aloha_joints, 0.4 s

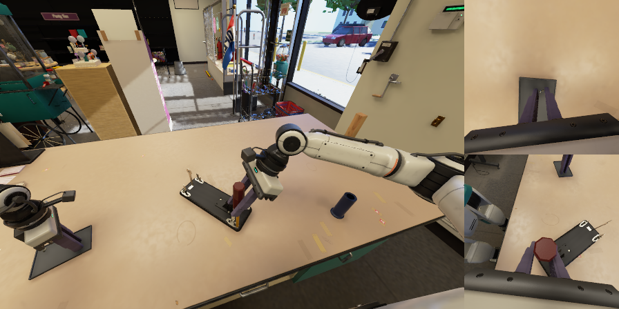R joints 67 52 -70 116 93 -71 -31, 402 -92 150, -1 50 -87, 100 1 0, 30. L joints 51 60 -60 81 -108 83 -40, 479 429 16, 1 1 -100, -84 -54 -1, 17. Torso joints 353. Base. Head -14 40. Camera 152 -21 572, 75 -19 -64, -25 -97 0
[0.895, 1.043, -1.048, 1.421, -1.884, 1.444, -0.692, 0.13, 1.165, 0.902, -1.227, 2.023, 1.623, -1.243, -0.547, 0.24, 0.353, 0.000, 0.000, 0.000, -0.250, 0.692]

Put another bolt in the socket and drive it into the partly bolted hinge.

[0.895, 1.044, -1.048, 1.422, -1.884, 1.444, -0.692, 0.13, 1.168, 0.905, -1.224, 2.027, 1.628, -1.247, -0.545, 0.00, 0.353, 0.000, 0.000, 0.000, -0.250, 0.692]
